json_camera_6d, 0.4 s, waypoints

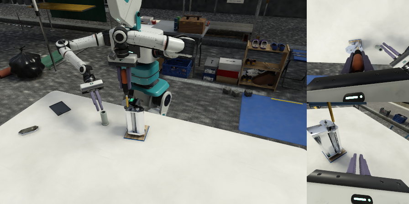R -310 36 1210, 38 89 -24, -89 28 -37, 12. L -140 -81 1055, 1 81 58, -98 -10 17, 29. Base. Camera 887, -2 -82 -58
{"right": {"position": [-0.310, 0.036, 1.210], "rotation": [0.260, -0.348, -0.901, -0.887, 0.281, -0.365], "gripper": 0.012}, "left": {"position": [-0.140, -0.081, 1.055], "rotation": [-0.197, 0.571, -0.797, -0.980, -0.102, 0.168], "gripper": 0.029}, "base": [0.000, 0.000, 0.000]}

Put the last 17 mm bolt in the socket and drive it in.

{"right": {"position": [-0.310, 0.036, 1.210], "rotation": [0.260, -0.348, -0.901, -0.888, 0.281, -0.365], "gripper": 0.012}, "left": {"position": [-0.140, -0.080, 1.058], "rotation": [-0.197, 0.570, -0.798, -0.980, -0.102, 0.169], "gripper": 0.019}, "base": [0.000, 0.000, 0.000]}
